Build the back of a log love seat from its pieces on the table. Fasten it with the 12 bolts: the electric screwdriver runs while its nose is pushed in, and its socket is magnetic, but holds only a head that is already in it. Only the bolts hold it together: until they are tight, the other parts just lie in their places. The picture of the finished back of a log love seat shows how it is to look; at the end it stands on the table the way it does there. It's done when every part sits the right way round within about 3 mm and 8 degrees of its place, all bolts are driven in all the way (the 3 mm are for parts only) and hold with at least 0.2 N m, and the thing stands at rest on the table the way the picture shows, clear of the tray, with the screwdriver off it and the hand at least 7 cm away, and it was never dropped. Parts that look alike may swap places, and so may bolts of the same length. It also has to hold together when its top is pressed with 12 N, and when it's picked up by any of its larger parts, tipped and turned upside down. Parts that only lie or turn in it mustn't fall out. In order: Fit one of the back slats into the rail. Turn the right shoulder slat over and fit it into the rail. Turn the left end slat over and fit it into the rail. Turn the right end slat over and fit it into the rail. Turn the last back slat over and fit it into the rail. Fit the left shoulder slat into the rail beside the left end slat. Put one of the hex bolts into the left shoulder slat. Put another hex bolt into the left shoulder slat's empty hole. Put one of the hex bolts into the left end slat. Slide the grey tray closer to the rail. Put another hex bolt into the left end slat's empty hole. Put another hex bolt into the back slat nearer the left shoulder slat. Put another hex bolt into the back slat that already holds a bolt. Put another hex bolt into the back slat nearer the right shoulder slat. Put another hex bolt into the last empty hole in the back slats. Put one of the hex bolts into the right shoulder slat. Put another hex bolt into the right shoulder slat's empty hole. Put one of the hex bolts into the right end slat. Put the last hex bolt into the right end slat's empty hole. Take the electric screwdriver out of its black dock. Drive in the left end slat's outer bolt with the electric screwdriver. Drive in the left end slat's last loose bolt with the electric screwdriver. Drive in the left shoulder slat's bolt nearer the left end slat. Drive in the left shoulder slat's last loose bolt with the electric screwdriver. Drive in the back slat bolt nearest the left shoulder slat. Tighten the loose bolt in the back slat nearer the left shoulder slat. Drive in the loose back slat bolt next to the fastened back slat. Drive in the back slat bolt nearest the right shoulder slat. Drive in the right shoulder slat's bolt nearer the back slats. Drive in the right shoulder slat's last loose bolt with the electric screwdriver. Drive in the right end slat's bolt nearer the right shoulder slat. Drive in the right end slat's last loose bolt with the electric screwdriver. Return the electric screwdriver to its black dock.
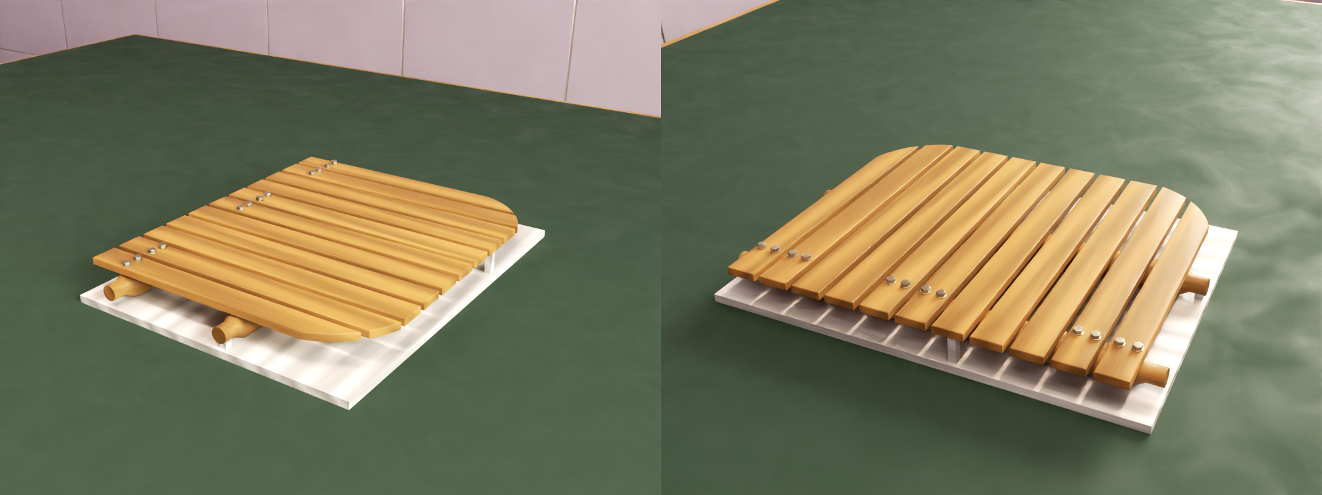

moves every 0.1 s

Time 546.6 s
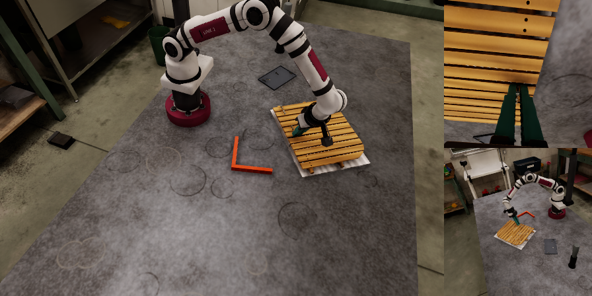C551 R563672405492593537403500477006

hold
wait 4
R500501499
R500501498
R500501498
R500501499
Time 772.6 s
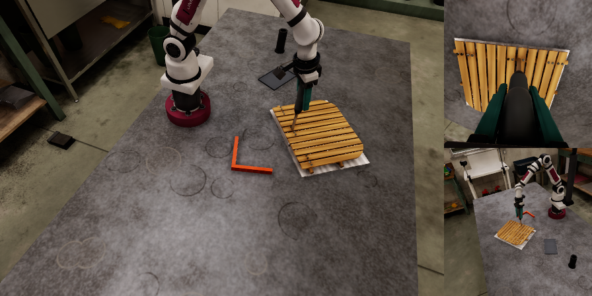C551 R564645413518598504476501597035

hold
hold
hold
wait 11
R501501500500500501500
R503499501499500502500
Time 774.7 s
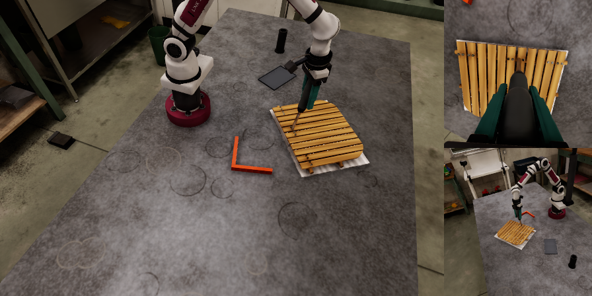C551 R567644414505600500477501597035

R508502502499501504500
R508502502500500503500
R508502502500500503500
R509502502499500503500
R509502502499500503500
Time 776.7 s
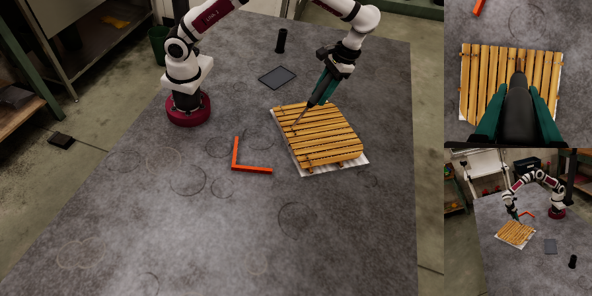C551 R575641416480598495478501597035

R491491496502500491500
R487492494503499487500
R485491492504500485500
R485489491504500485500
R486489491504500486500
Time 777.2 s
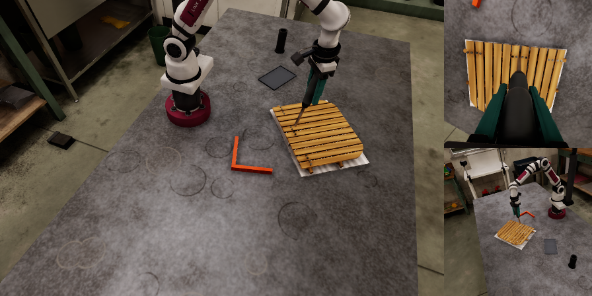C551 R569637412505600500477501597035

R488491493503500488500
R491493494502500491500
R496495497
R499498499
hold
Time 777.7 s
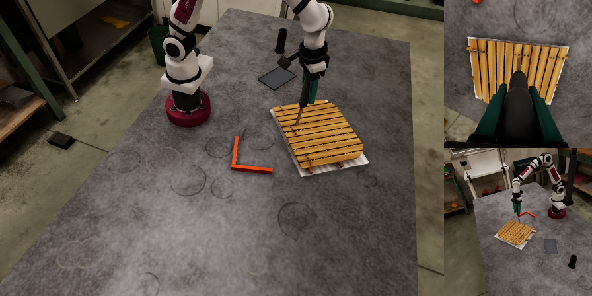C551 R565634409518598504478500597035

hold
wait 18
R500501500
R500504500
R499508500
R499511499
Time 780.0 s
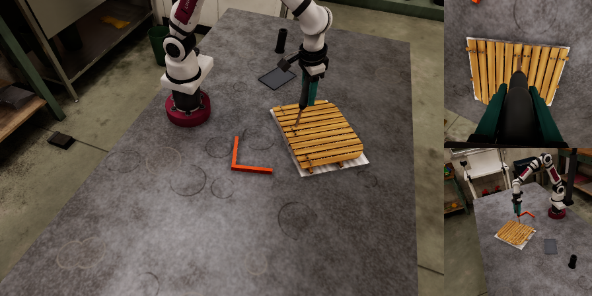C551 R565637409518598504478500597035

R499511499
R500509499
R500506500
R500503500
R500502500
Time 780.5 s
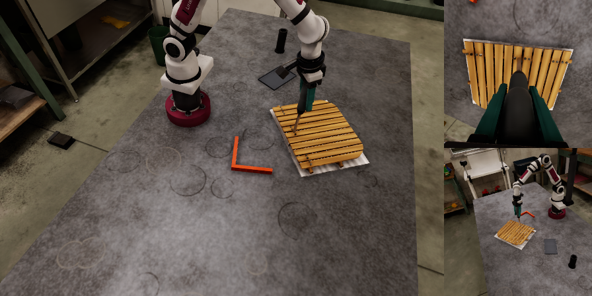C551 R565641409518598504478500597035

R500502500
R499502500
R499501501
R499501502
R499502502
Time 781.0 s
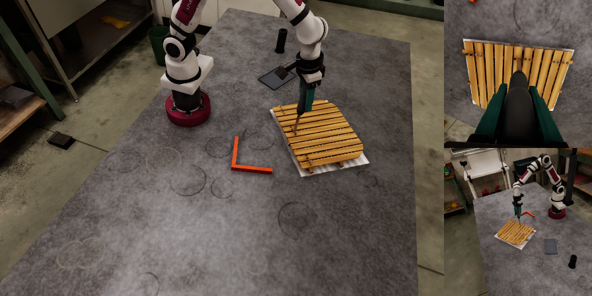C551 R565642409518598503478501597035

R499503502
hold
R499504501
R499504500
R500504500
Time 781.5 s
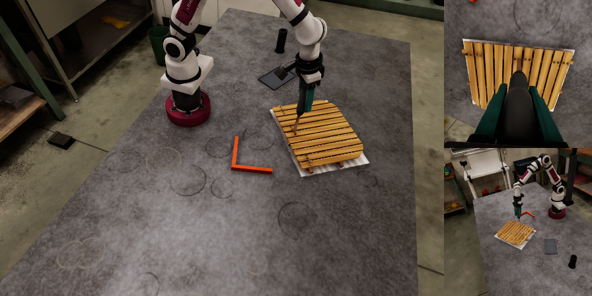C551 R565643409519598503478501597035

hold
R499504501
R499504501
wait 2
R499504501
R499505501
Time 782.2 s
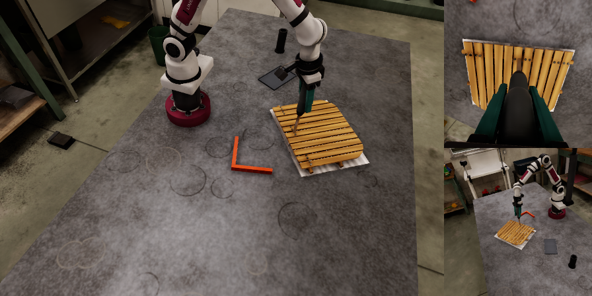C551 R565643409518598503478501597035

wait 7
R499504501
R499502501
R499501501
R499500501
R499500501
R499500501
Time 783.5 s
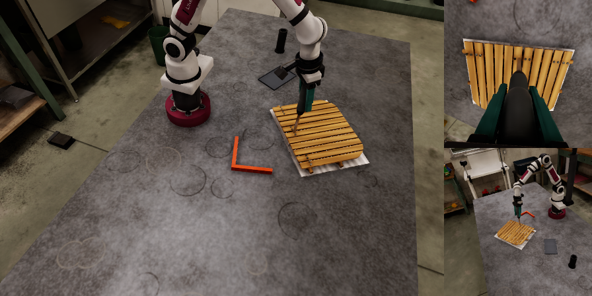C551 R565642409519598503478502597035

R499500501
R499500501
hold
R500500500
hold
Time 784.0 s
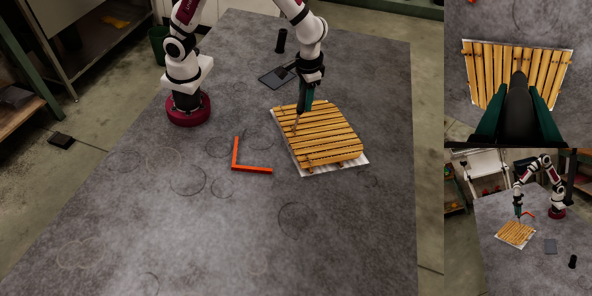C551 R565642410518598504478501597035

hold
hold
R500499500
R500498500
R500495500
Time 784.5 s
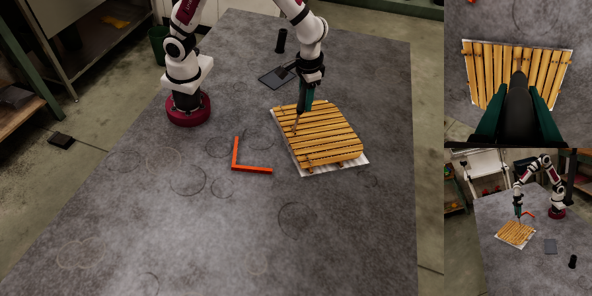C551 R564642410518598504478500597035

R500490500
R500487500
R500487500
R500488500
R500490500
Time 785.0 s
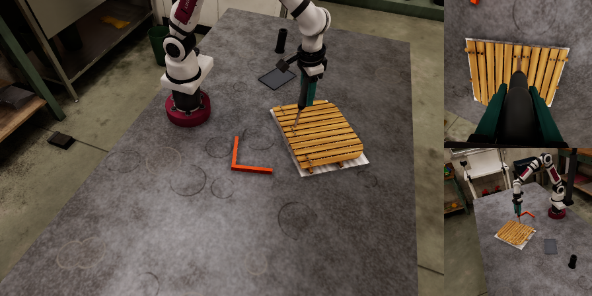C551 R564636410518598504478500597035

R501493499
hold
R500499500
hold
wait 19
R500501500
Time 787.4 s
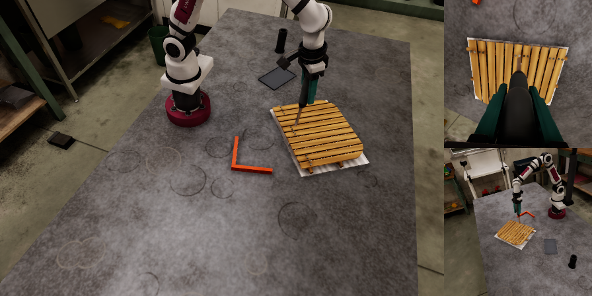C551 R565635410518598504478500597035

R500503500
R500507500
R500511500
R499512500
R498510500
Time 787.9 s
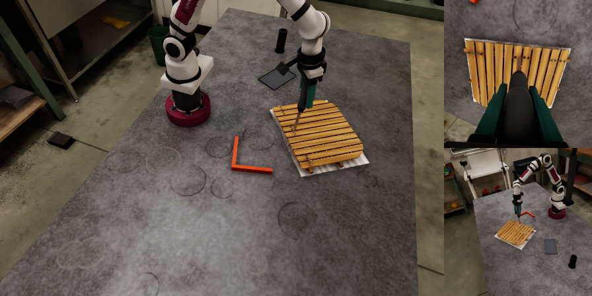C551 R565639410518598504478500597035

R499506500
R500504500
R501503500
R500502501
hold
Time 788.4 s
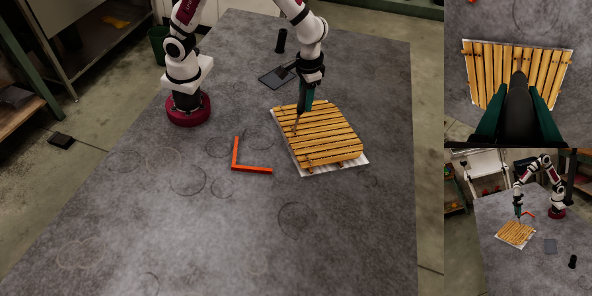C551 R565642410518598504478501597035

R500502500
hold
R500503500
R500503500
R500503500
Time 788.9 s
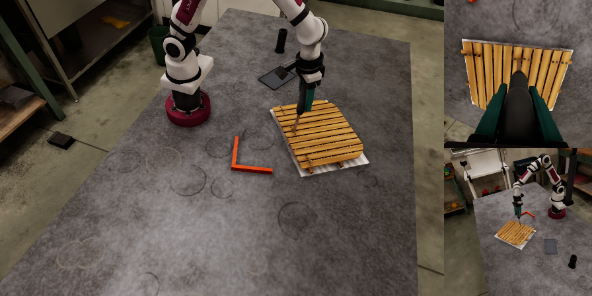C551 R565642410518598504478501597035

R500503500
R500504500
hold
R500503499
hold
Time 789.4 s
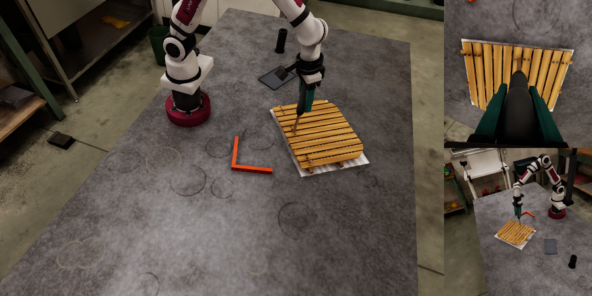C551 R565643410518598504478500597035

R500503500
hold
R500503500
hold
R499504500
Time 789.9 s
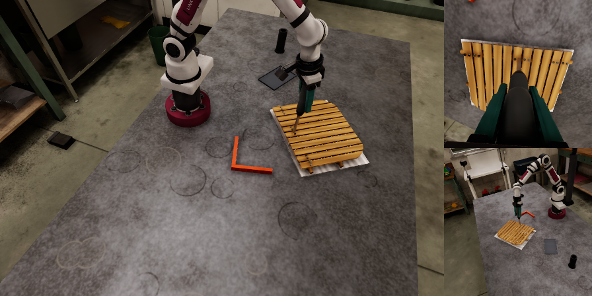C551 R565643410518598504478500597035

hold
hold
hold
hold
hold
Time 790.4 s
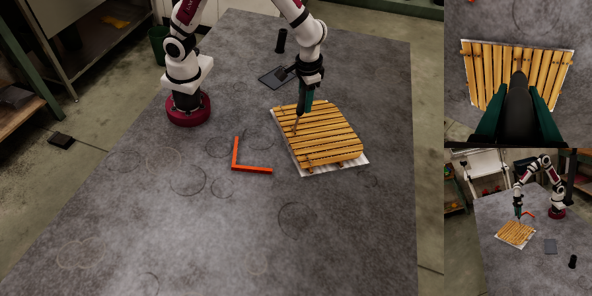C551 R565644410518598504478500597035

hold
hold
R500503500
R500504500
hold
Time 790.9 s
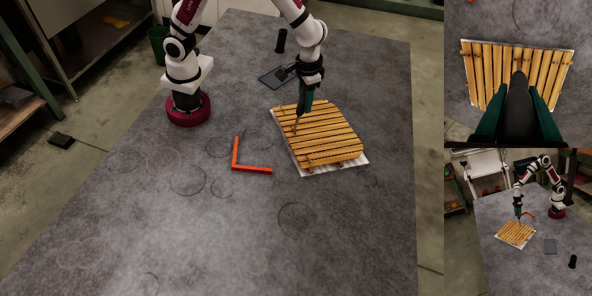C551 R565644410518598504478500597035

R499504500
hold
hold
hold
R500503500
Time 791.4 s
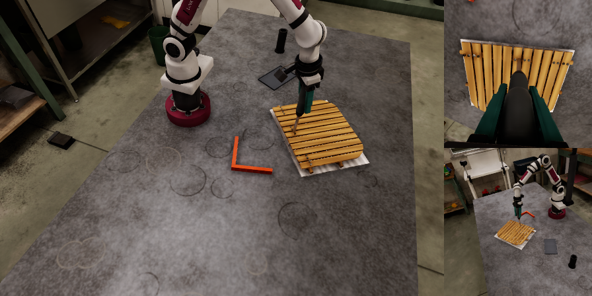C551 R565644410518598504478500597035

hold
R500504500
hold
hold
R499504500
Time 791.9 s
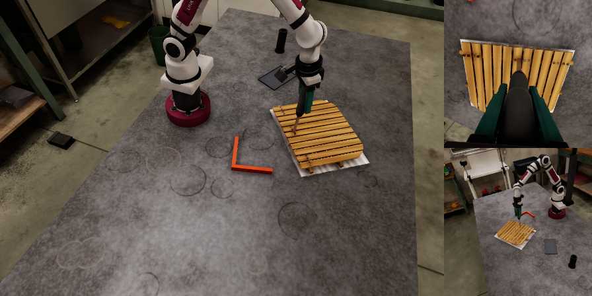C551 R565644410518598504478500597035

hold
hold
R500504500
hold
hold
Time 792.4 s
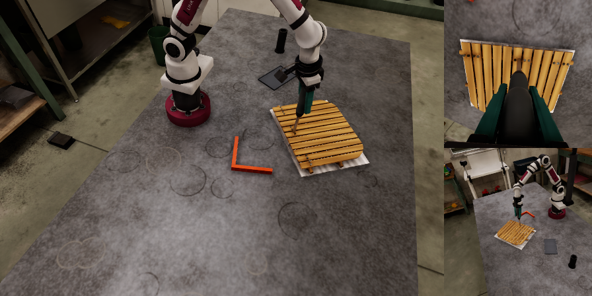C551 R565645410518598504478500597035

R499504500
hold
hold
R500505500
hold
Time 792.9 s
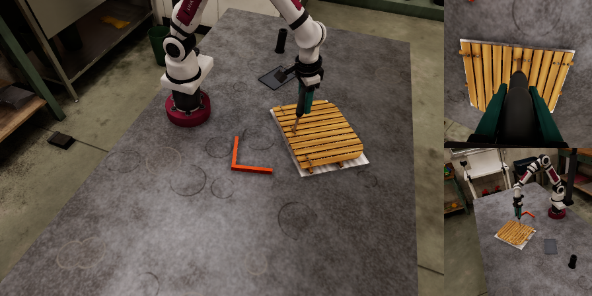C551 R565645410518598504477501597035

hold
R499505500
hold
hold
hold
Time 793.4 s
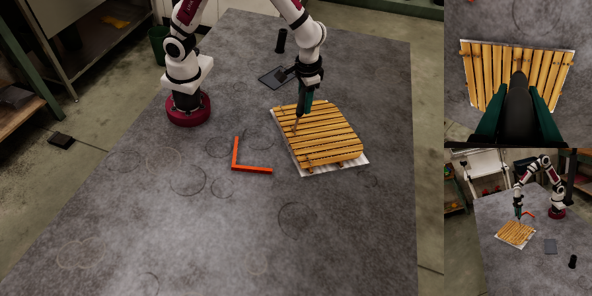C551 R565645410518598504478500597035

hold
hold
hold
hold
hold
